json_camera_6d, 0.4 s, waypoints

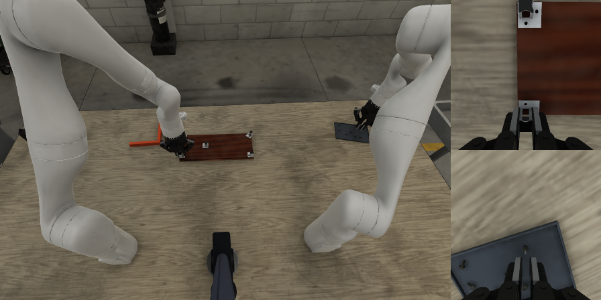R 604 -111 991, 0 55 84, 88 41 -26, 8. L -181 9 899, 0 55 84, 100 -4 2, 12. Camera 813, 0 -55 -84
{"right": {"position": [0.604, -0.111, 0.991], "rotation": [0.484, -0.731, 0.481, 0.875, 0.406, -0.262], "gripper": 0.008}, "left": {"position": [-0.181, 0.009, 0.899], "rotation": [-0.047, -0.835, 0.548, 0.999, -0.040, 0.025], "gripper": 0.012}}

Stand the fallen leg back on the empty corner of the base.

{"right": {"position": [0.604, -0.111, 0.991], "rotation": [0.484, -0.730, 0.482, 0.875, 0.407, -0.262], "gripper": 0.009}, "left": {"position": [-0.182, 0.014, 0.905], "rotation": [-0.046, -0.836, 0.547, 0.999, -0.039, 0.025], "gripper": 0.000}}
